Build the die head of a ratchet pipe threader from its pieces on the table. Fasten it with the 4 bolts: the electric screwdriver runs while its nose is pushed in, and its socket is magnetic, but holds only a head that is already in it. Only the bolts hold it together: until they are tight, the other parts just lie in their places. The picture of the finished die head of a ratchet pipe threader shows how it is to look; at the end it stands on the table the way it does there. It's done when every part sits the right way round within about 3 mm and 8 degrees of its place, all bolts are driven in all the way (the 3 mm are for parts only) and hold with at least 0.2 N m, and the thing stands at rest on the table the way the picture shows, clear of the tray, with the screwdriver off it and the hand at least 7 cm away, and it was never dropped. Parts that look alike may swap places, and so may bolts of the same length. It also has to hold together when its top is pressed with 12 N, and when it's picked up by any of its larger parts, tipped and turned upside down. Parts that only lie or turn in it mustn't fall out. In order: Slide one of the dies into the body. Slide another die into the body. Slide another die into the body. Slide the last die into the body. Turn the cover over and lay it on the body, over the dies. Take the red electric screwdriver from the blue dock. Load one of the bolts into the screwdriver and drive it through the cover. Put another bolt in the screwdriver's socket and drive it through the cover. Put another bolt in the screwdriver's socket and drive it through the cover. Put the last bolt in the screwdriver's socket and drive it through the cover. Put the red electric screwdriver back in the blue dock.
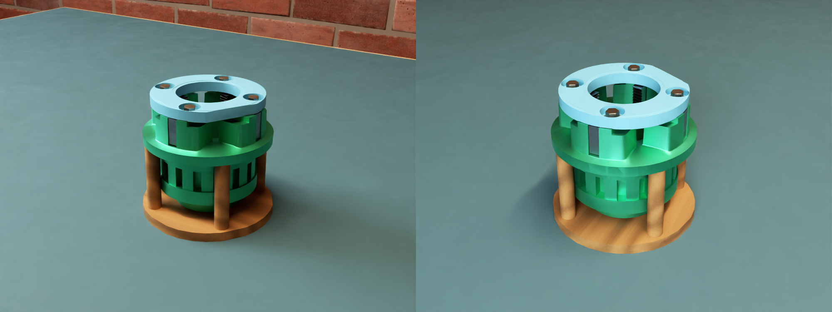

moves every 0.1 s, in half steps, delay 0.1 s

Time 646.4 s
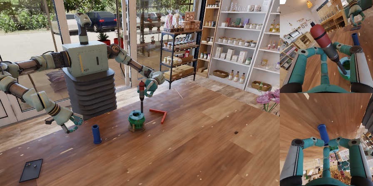C527 R415641427545584531523455587013t500485633i513507633m487507633e328568436 L505613470452502412412500548021t500529646i506488640m495488640e521630589

R459504474459430493500
R457506472460430495500 L499508501
R459506474462428496500
R457506475465428496500
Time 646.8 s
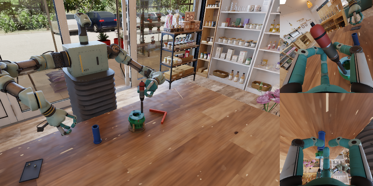C527 R407643422535590527480479596013t500485633i513507633m487507633e327567437 L505613470452502412412500548021t500529646i506488640m495488640e521631589

R459504476466426498500e499504501 L499508501
R459504476467426499500
R460506475469424500500
R460504475473424502500 L500506503
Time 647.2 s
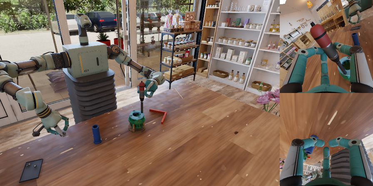C527 R399644417525594522438499578013t500485633i513507633m487507633e326567437 L505613470452502412412500548021t500529646i506488640m495488640e521631589

R460504475476424502500 L500508503
R460502475477424503500e503502497
R461502474479424505500
R460502475480422506500
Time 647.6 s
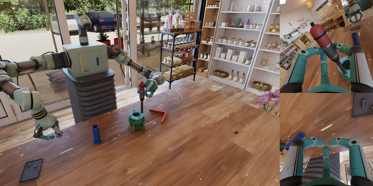C527 R392645412515598516409507540013t500485633i513507633m487507633e325566437 L505613470452502412412500548021t500529646i506488640m495488640e521631589

R460506475483422506500e504502499
R457502475485422507500
R459502474487422507500 L499506501
R459500474490422510500e504504499
